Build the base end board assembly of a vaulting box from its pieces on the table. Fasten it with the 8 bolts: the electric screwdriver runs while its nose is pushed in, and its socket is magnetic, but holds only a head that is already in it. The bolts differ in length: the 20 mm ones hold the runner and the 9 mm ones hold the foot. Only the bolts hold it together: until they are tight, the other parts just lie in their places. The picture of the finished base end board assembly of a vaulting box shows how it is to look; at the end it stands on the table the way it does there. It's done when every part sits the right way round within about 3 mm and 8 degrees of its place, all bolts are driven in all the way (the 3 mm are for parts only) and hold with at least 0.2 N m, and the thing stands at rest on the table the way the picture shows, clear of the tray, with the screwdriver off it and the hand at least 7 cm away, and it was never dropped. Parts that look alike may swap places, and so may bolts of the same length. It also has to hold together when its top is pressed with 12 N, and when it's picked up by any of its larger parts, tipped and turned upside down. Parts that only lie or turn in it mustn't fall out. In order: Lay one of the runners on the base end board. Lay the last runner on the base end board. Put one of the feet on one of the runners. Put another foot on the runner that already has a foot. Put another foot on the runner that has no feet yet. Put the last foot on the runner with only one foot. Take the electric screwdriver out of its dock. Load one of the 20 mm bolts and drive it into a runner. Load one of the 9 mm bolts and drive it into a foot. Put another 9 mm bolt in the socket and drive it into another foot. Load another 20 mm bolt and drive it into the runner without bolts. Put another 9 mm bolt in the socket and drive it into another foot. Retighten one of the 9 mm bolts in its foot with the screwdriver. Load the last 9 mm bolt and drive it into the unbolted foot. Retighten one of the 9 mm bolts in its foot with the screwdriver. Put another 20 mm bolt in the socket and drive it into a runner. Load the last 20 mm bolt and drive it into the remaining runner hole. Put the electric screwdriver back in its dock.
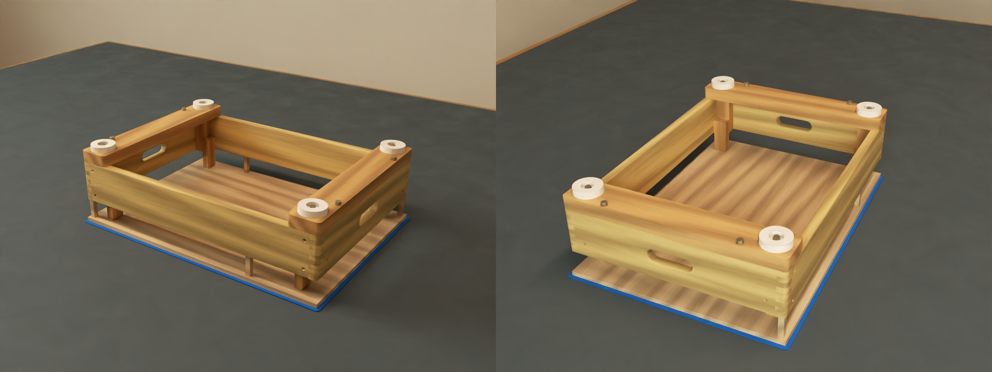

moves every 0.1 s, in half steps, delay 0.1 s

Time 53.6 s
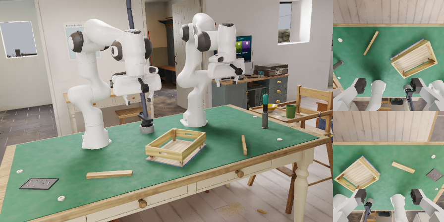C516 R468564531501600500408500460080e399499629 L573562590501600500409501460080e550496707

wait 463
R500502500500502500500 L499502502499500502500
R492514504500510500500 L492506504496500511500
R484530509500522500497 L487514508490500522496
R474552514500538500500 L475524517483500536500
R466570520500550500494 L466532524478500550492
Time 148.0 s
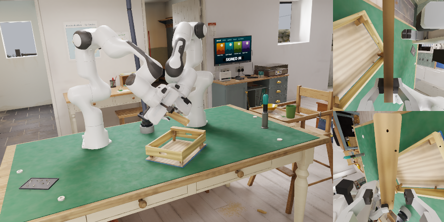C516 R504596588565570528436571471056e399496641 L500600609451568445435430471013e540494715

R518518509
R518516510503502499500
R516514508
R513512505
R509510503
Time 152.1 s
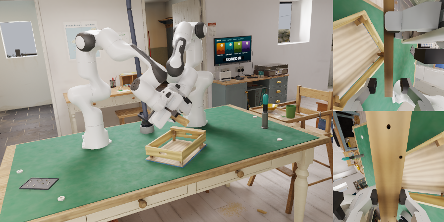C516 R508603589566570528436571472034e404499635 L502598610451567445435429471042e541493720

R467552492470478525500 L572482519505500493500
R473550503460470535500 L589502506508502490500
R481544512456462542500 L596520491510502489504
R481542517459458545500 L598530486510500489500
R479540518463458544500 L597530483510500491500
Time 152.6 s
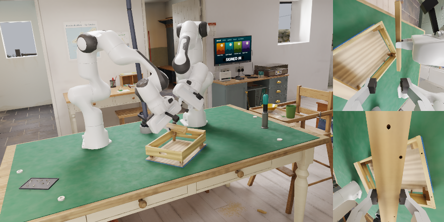C516 R500615588536592517432538437034e407500634 L522598612456574450430436468045e545493724

R479540518468458544500 L600530482510502491500
R480538514473462539500 L603532485510502489500
R487542508484476526500 L602530493511502487500
R492544504493488514500 L601528502509500486500
R497540501 L600530505508500488503
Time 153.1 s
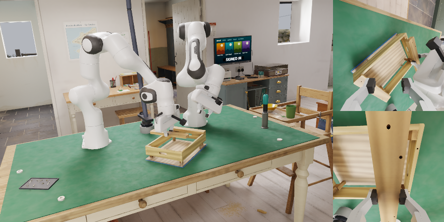C516 R496626592502600501449502414034e413503632 L549606609463583458423447464046e548494716

R502528501 L602534511510502489500
R500514500 L604532518512502489500
L602530523510500489496
L601530525510500489500
L600528524511502487497
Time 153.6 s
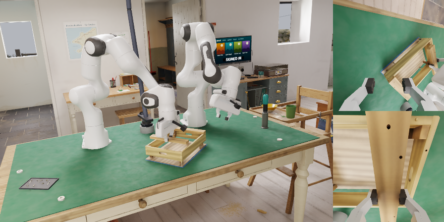C516 R496631592501600500450500414034e415505630 L576615613471590467418459460045e553495708

L601526521511502487500
L600526518510502489500
L601530521512500489500
L600532524512500489500e520518456
L600534524510502489500
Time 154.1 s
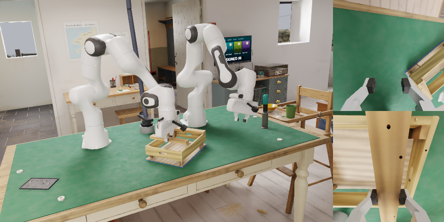C516 R496631592501600500450500414034e415505630 L603622618480595477414472458046e559499698

L598532522511502487500
L600530523511502487500
L598530522511502487504
L598532522510502489500
L599532520512502489500
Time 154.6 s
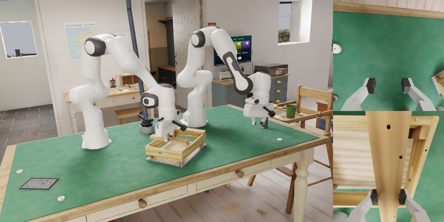C516 R496631592501600500450500414034e415505630 L629630624489599488410485459046e566507687

L603532519512502489500
L600534518510502489500
L591540519508500488500
L575546516508500490500e529550459
L549554511505500493503
